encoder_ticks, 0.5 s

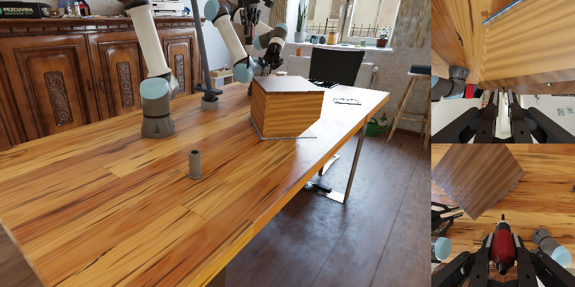R joints 34 -13 91 77 90 30, 304 -97 422, 0 0 -100, 6 -100 0, 31. L joints 3 -37 151 134 41 118, 294 91 233, 19 -76 -61, 97 25 -1, 13. Camera 989 -1130 489, -58 69 -43, 77 64 1
2432,1896,3079,2925,3074,2394,31,2085,1626,3761,3577,2516,3390,13

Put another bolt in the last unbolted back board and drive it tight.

2522,1995,3005,2950,3073,2484,20,1983,1586,3667,3283,2558,3231,10
